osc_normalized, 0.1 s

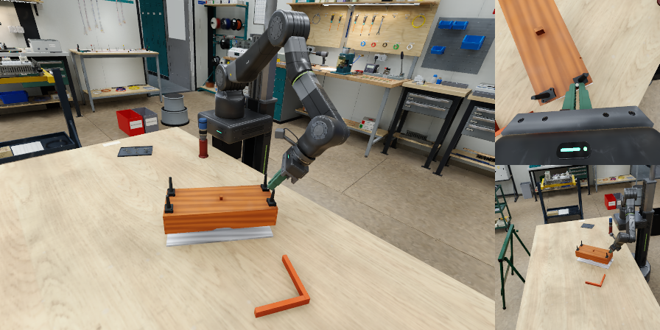R 333 528 143, 26 -45 -85, -80 -60 7, 6. Base. Camera 852 920 552, -63 -61 -48, -72 69 7

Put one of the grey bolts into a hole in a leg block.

[0.000, 0.000, -0.002, 0.000, 0.000, 0.000, 0.62, 0.000, 0.000, 0.000]
